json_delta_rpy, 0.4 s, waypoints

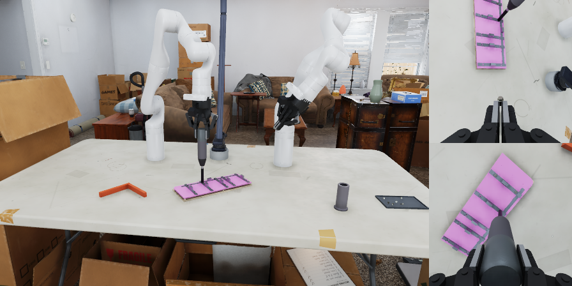R 389 -23 234, -1 -1 -100, -26 -97 1, 37. L 339 282 266, -16 -56 -81, -74 -48 47, 2. Camera 1583 190 542, -95 -13 -28, -13 99 0

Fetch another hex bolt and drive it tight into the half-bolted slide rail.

{"right": {"position": {"x": 0.3, "y": 0.0, "z": -0.2}, "rotation": {"roll": 0.2, "pitch": -0.1, "yaw": 0.0}, "grip": 0.00}, "left": {"position": {"x": 26.5, "y": -97.8, "z": -74.8}, "rotation": {"roll": -9.2, "pitch": -15.1, "yaw": -17.4}, "grip": 0.00}}
